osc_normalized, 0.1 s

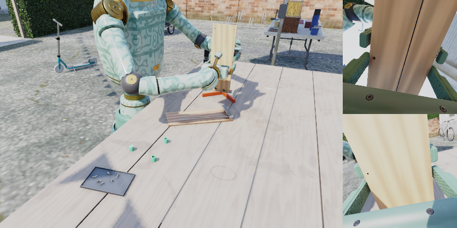R 495 3 228, 0 100 1, 100 0 0, 110. L 495 11 260, 0 -100 0, 100 0 0, 103. Base. Camera 778 -1099 577, -39 79 -48, 90 44 0

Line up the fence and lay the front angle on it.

[0.002, 0.001, -0.002, 0.000, 0.000, 0.000, -1.00, 0.000, 0.000, 0.000, 0.000, 0.000, 0.000, -0.69, 0.000, 0.000, 0.000]
